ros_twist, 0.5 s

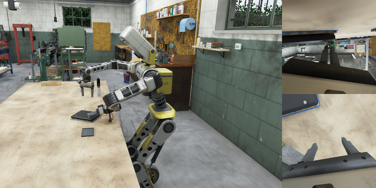R 490 -309 872, -1 -1 -100, 88 -48 0, 80. L 466 -6 813, 92 -21 -33, 31 90 29, 8. Base. Camera 400 1490 1395, -20 -94 -28, -98 20 2

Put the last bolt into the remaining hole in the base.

right_twist: {linear: {x: 0.000, y: 0.000, z: 0.000}, angular: {x: 0.00, y: 0.00, z: 0.00}}
right_gripper: {position: 0.080}
left_twist: {linear: {x: -0.001, y: -0.002, z: -0.010}, angular: {x: -0.02, y: -0.02, z: 0.00}}
left_gripper: {position: 0.000}
cmd_vel: {linear: {x: 0.000, y: 0.000}, angular: {z: 0.000}}
